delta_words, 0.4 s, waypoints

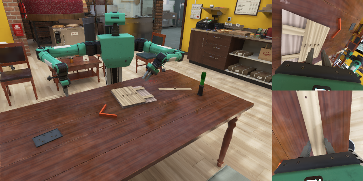R -532 647 1225, 0 100 0, -55 0 83, 44. L 77 567 1349, -61 76 -22, -63 -63 -45, 26. Base. Camera 747, 0 45 89, 100 -1 0

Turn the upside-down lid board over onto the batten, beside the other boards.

R right 79 up 51 near 2 tipaway 1 cw 20 tipright 1 close 10 L left 19 up 33 near 23 tipnear 16 cw 4 tipleft 27 B500500500
